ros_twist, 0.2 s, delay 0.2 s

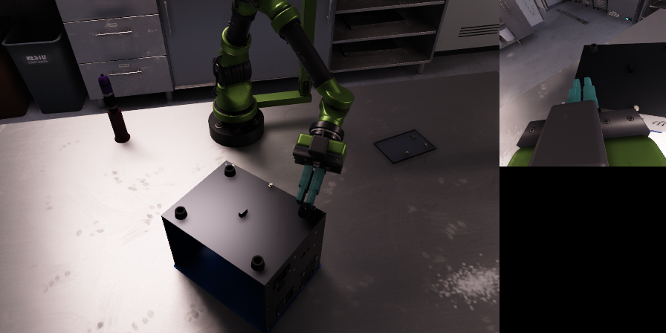R 506 91 978, 78 -45 -43, -50 -86 0, 8. Camera 1039 -63 1587, -72 7 -69, 13 99 -4

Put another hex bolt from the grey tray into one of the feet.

twist: {linear: {x: 0.005, y: -0.001, z: -0.005}, angular: {x: 0.00, y: 0.00, z: 0.00}}
gripper: {position: 0.000}
